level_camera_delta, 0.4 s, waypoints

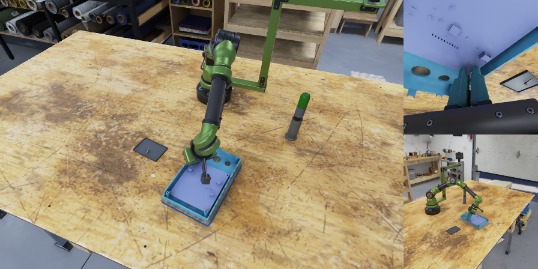R -34 675 532, -18 89 41, -93 -2 -37, 8. Camera 1481, -1 72 70, 100 2 0

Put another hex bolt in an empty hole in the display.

R500500500501501499504
